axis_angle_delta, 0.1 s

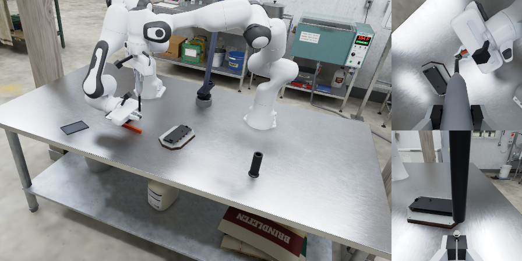R 487 -170 108, 0 99 -14, 100 0 0, 2. L 487 -161 319, 1 -1 -100, -57 -82 0, 32. Camera 1554 472 842, -80 -26 -54, -36 93 8

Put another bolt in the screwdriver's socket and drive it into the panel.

right position: 0.0 0.0 0.0; gripper: 0.0
left position: -0.1 0.0 -0.1; gripper: 0.0
